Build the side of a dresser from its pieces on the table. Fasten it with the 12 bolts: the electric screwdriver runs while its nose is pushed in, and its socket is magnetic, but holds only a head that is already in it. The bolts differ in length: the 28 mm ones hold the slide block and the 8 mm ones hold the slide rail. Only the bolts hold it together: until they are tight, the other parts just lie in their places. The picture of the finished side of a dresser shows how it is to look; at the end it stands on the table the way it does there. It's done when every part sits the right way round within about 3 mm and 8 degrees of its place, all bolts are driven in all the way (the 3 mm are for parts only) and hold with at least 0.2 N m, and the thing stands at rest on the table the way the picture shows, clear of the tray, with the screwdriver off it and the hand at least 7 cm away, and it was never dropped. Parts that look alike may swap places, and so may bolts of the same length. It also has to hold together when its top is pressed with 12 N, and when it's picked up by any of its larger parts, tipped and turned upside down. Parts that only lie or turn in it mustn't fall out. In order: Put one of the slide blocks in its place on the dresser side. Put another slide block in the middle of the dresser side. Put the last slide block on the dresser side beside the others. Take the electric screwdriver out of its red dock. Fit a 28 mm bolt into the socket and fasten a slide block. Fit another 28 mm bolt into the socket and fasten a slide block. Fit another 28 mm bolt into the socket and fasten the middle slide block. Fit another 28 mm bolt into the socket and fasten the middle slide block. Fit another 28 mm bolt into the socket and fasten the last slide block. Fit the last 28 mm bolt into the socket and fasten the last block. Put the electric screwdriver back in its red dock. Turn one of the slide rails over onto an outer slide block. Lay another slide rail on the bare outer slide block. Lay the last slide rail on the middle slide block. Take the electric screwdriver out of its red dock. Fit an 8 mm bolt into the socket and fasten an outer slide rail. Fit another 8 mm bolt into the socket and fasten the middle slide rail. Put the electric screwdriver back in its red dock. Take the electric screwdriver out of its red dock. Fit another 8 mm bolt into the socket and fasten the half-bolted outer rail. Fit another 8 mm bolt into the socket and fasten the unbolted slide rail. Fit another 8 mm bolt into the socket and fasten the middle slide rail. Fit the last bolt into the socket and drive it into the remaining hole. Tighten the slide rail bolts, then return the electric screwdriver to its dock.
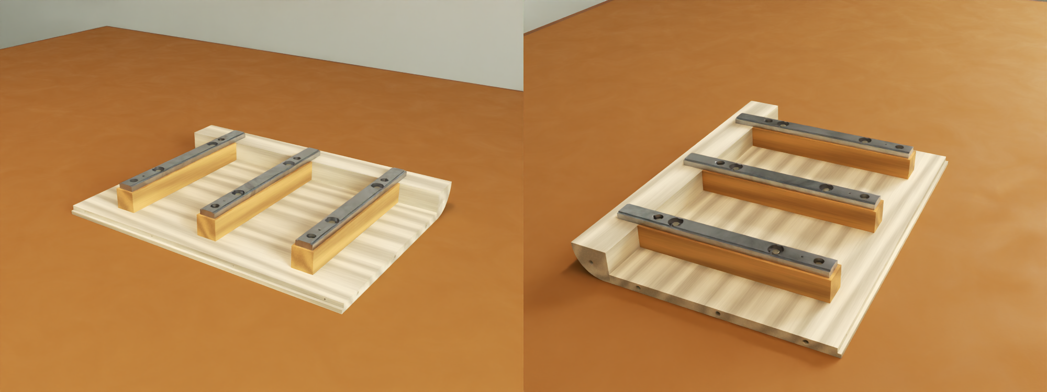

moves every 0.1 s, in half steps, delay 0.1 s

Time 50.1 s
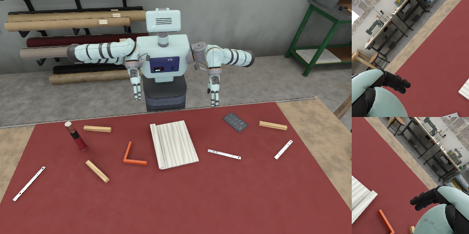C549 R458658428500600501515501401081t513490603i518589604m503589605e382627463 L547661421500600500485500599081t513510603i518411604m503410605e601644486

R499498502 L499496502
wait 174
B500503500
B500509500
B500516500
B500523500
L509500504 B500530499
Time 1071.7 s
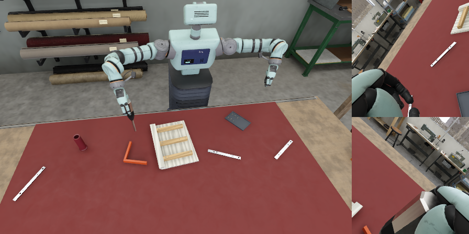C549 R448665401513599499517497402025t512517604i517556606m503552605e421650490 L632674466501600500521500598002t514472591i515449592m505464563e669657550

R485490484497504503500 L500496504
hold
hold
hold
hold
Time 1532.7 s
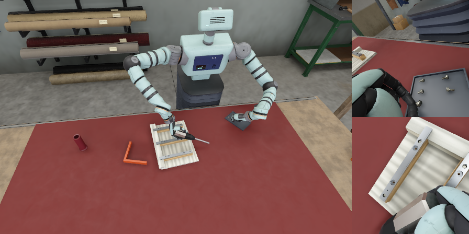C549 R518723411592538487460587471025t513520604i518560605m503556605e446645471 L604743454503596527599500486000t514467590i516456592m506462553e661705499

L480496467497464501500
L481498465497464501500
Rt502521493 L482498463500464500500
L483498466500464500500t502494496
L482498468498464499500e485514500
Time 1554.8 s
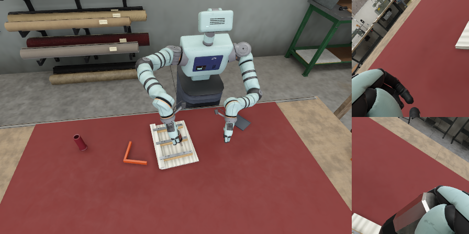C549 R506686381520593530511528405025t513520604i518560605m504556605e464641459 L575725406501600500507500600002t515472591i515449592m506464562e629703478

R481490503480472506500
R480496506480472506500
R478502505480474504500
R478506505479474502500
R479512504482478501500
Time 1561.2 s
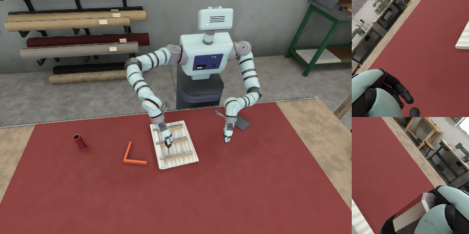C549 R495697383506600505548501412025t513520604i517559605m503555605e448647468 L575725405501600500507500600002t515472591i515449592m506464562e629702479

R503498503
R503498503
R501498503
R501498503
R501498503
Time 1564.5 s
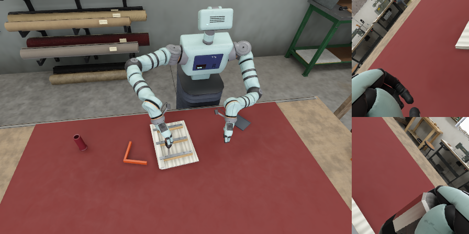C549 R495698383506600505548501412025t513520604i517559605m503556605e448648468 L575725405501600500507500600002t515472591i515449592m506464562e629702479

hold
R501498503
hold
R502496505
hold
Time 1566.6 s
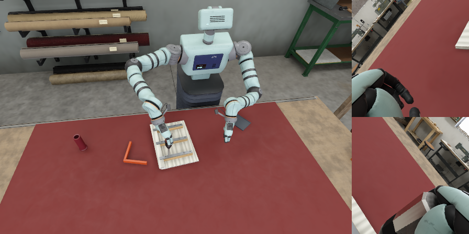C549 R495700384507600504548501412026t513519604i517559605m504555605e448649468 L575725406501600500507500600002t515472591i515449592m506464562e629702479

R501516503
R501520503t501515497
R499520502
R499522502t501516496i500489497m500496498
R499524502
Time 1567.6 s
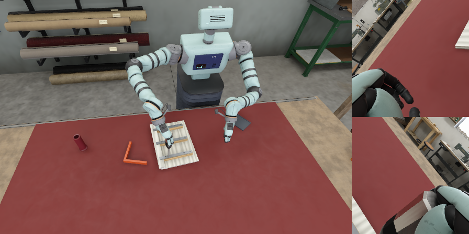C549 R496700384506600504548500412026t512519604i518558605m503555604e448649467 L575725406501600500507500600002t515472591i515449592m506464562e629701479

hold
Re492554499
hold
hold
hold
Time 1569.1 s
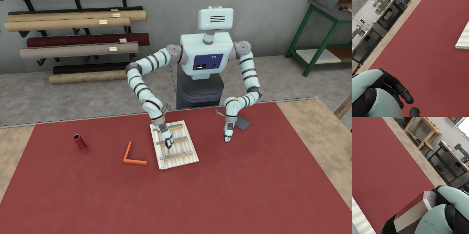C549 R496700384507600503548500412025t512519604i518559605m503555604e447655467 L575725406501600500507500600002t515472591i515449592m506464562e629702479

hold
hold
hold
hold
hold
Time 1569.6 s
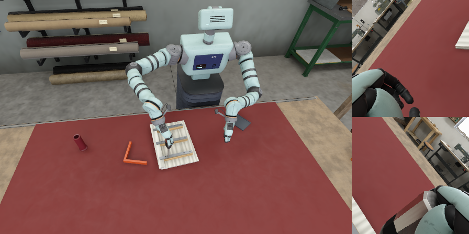C549 R496700384507600503548500412025t512519604i518559605m503555604e447655467 L575725406501600500507500600002t515472591i515449592m506464562e629702479

hold
hold
hold
hold
hold
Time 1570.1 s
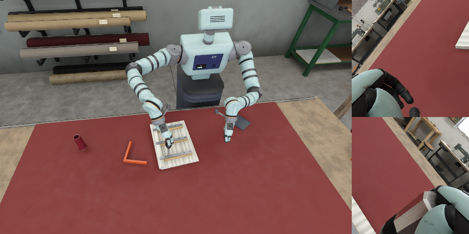C549 R496700384507600503548500412025t512519604i518559605m503555604e447655467 L575725406501600500507500600002t515472591i515449592m506464562e629702479

hold
hold
hold
hold
hold
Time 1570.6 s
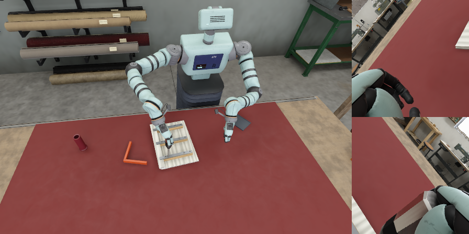C549 R496700384507600503548500412025t512519604i518559605m503555604e447655467 L575725406501600500507500600002t515472591i515449592m506464562e629702479

hold
R499522502
R500520500
R500516500
R499512502
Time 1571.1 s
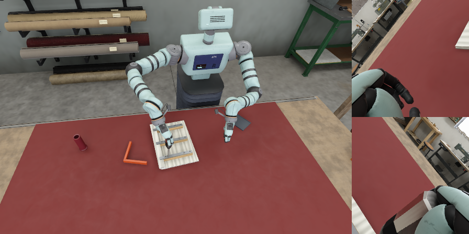C549 R496700383506600504548500412026t512519604i518558605m503555604e447655467 L575725406501600500507500600002t515472591i515449592m506464562e629702479

R498510504
R498506504
R501500503
R501496503
R502496505
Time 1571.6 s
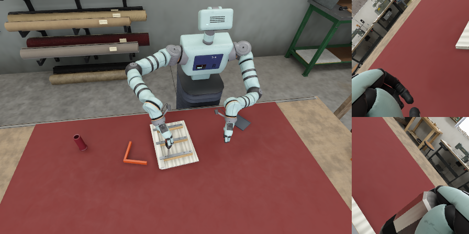C549 R496699383506600504548501412026t512519604i518559605m503555604e447655467 L575725406501600500507500600002t515472591i515449592m506464562e629702479

R503494503
R503494503
hold
R501494503
hold
Ri499490498
hold
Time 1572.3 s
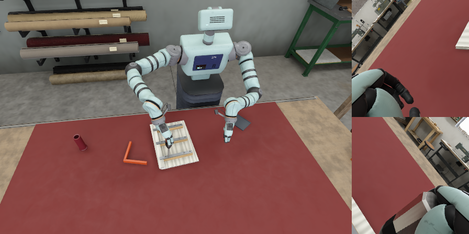C549 R496699383506600505548501412026t512519604i518559605m503555604e447654467 L575725405501600500507500600002t515472591i515449592m506464562e629702479

hold
Rt502515496i499489497
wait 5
R504494502
hold
R501496503
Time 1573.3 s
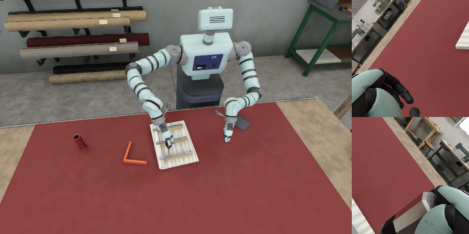C549 R496698383506600505548501412026t512519604i518559605m503555604e447654467 L575725405501600500507500600002t515472591i515449592m506464562e629702479

R501498503
R501500503
R501502503
R502502501
R502502501
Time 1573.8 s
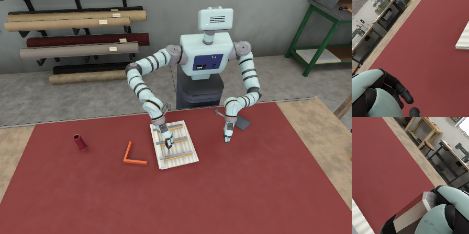C549 R496699383506600504548501412026t512519604i518559605m503555604e447654467 L575725406501600500507500600002t515472591i515449592m506464562e629702479

R502496501
R501494503
hold
hold
hold
hold
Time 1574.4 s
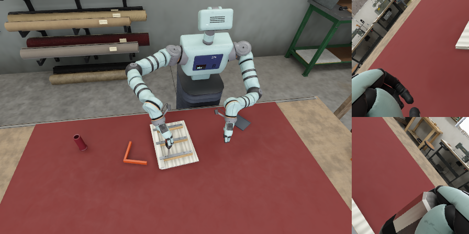C549 R496699383506600505548501412026t512519604i518559605m503555604e448654467 L575725405501600500507500600002t515472591i515449592m506464562e629702479

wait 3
R501500503
R503504503
R503510503
R501514503
R501516503
R501518503
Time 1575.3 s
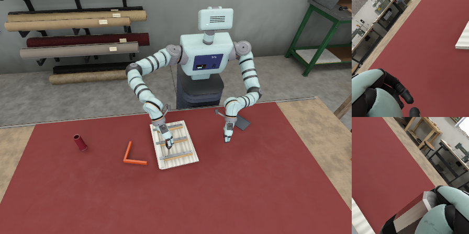C549 R496700383506600504548501412026t512519604i518559605m503555604e448655467 L575725406501600500507500600002t515472591i515449592m506464562e629702479

R499520502
R499522502
R500524500
hold
R499524502
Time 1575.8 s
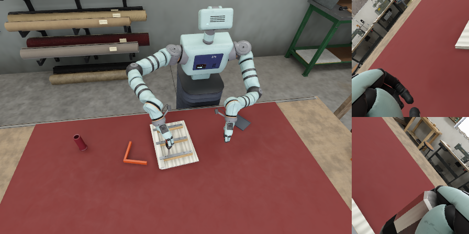C549 R496700383507600504548500412026t511518604i518558605m503555604e448656466 L575725406501600500507500600002t515472591i515449592m506464562e629702479

hold
hold
hold
hold
hold
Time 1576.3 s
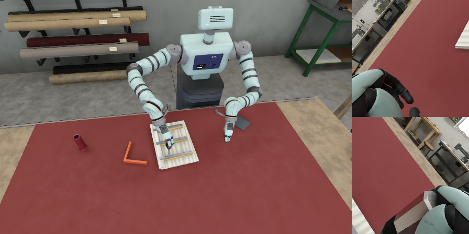C549 R496701383506600504548500412026t511518604i518558605m503555604e448656466 L575725406501600500507500600002t515472591i515449592m506464562e629702479

hold
Re499546497
R499514502t504522494i499487496m501495498
R497502503t504523494i499486496
R501494503
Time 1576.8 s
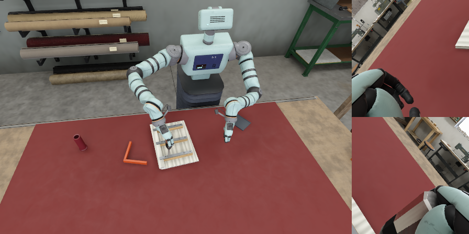C549 R496701383506600504548501412025t511519604i518558605m503555604e448660466 L575725406501600500507500600002t515472591i515449592m506464562e629702479

Rm500494498
Rt503523493
hold
R499500506498500499500
R499502508495500498500
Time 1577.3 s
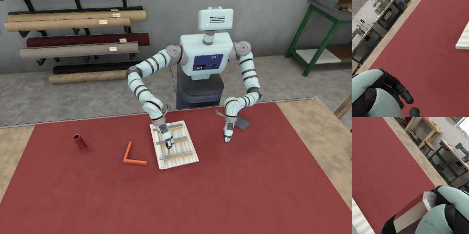C549 R496700383506600504548501412025t511519604i518558605m503555604e447660466 L575725406501600500507500600002t515472591i515449592m506464562e629702479

R493504515491500496500
R488506526486500492500
R486508535481500489500
R481510537475500487500
R480512539474500484500
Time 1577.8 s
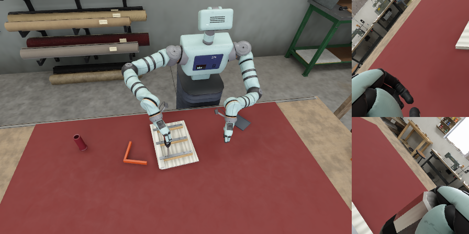C549 R493700388513599491547486413025t511519604i518558605m503555604e440660474 L575725406501600500507500600002t515472591i515449592m506464562e629702479

R479514541476500485500
R481512537477500487500
R483508534477498487500
R485504528481498489500
R490498522488500492500
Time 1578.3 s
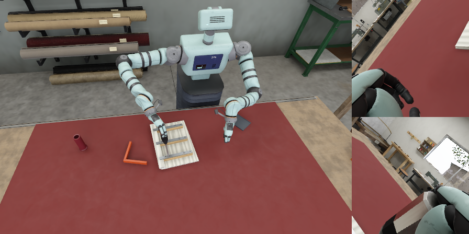C549 R488702397525592469544460419025t511519604i518559605m503555604e430656490 L575725406501600500507500600002t515472591i515449592m506464562e629702479

R496492514494500495500
R500486509
R504486506
hold
hold
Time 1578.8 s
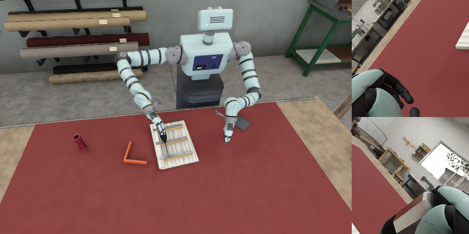C549 R487701399528589465543456421025t511519604i518559605m503555604e428654494 L575725405501600500507500600002t515472591i515449592m506464562e629702479

hold
hold
hold
R502494505
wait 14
R503494503 L503496503
R505484504 L506490505499498502500
R509472504500502500500 L515482511499496502500
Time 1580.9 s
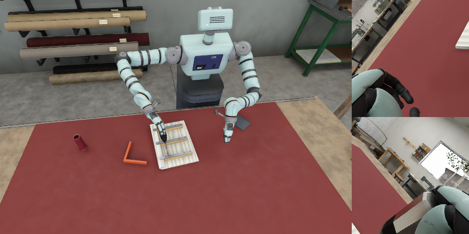C549 R487701399528589465543456421025t511519604i518559605m503555604e428654494 L575725405501600500507500600002t515472591i515449592m506464562e629702479

R518462504505506502500 L529478524500488504500
R528458502511512505500 L543476535500480509500
R537462495516518507500 L562484548500474511500
R544468489520522509500 L576496561500470511500
R550476487522524510500 L579502564499468513500
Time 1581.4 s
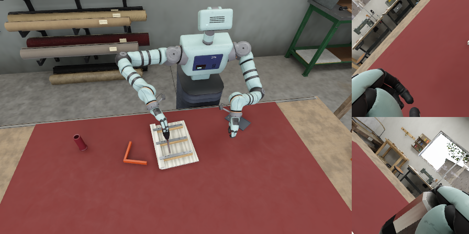C549 R492693398522593470537464414025t511519604i518559605m503555604e430653491 L584721412495600499492501600002t515472591i515449592m506464562e637706484

R551482488523526508500t503522493 L574500564499468513500
R550484487524526506500 L575498567499466513500
R549486485524524504500 L576498569497466512500
R549488485524524504500 L579500568497468512500
R549488485525526503500 L578502566497468512500
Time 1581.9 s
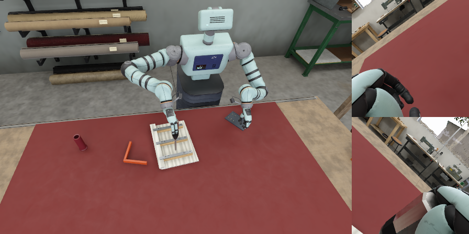C549 R505690394512599489517487402025t511519604i518559605m503555604e441657473 L605721429484598492462501593002t515472591i515449592m506464562e651715500

R544490485523526502500t502522493 L565502556496472509500e539510564
R541494483523524502500 L549500542498480505500
R536498483524524500500 L530500527498488504500
R532502484523524497500 L514500513499494502500
R531502485524524495500
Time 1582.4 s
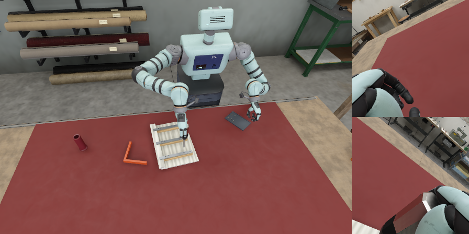C549 R516690390510599510493511401025t510519604i518559605m503555604e458655459 L620722441478596484444500583002t515472591i515449592m506464562e660718516

R531502485522526495500
R528504486522526495500
R525504489523524493500t504522494
R523506493521524492500
R522510495521524492500
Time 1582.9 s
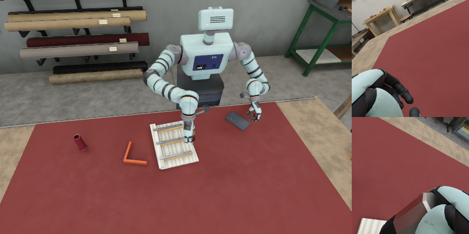C549 R524692385521593530472535411025t510519604i518559605m503555604e474654452 L620722442478596484443500582002t515472591i515449592m506464562e660718517

R522514495520526489500t503522493i500484495
R520514494520526489500
R517514497521524488500
R516514498519524487500
R515516500517526486500
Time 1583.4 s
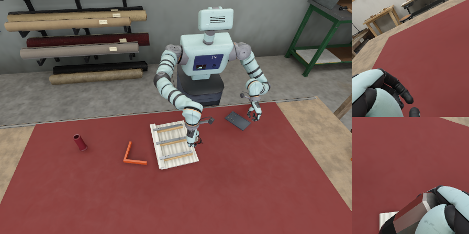C549 R531697384538582542457556429025t511520604i519559605m503555604e487655448 L620722442478596484443500582002t515472591i515449592m506464562e660718517

R517518501517526486500
R518520504518526484500
R516520507516526483500
R512522512515524482500t504521493m501493497
R512522517515524481500i498484495
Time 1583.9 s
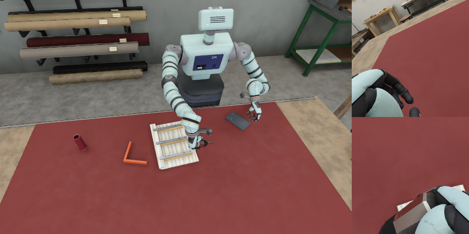C549 R537703383560568543452573452025t510520604i519559605m503555604e496659448 L620722442478596484443500582002t515472591i515449592m506464562e660718517

R511522518515526481500
R511520520514526480500
R512518521512524479500
R513516519511522481500
R510512516508516486500
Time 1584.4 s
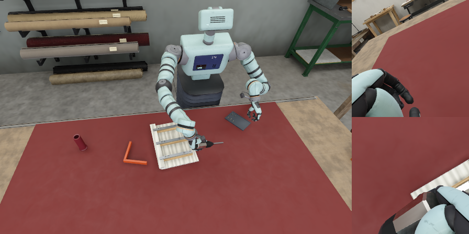C549 R542709386580549534458587473025t511520604i519559605m504555604e487667448 L620722442478596484443500582002t515472591i515449592m506464562e660718517

R508506512505510489500
R503500508502506495500
hold
hold
R500494504
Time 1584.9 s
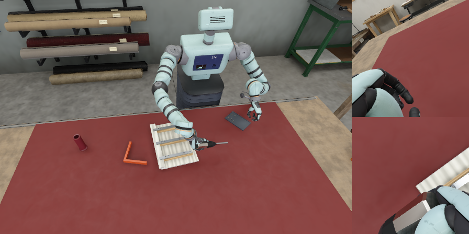C549 R544712388587541528463591481025t512520604i519559605m504555604e483670449 L620722442478596484443500582002t515472591i515449592m506464562e660718517

hold
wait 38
B497500500
B487500499
B473500498
B459500497
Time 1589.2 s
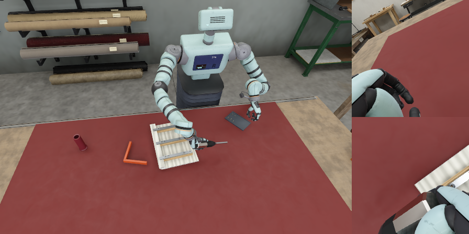C549 R543713391587541528463591482025t512520604i519559605m504555604e482670452 L620723444478596485443500582002t515472591i515449592m506464562e660718519

B450500496
B447500496
B450499497
B458499497
B471500498
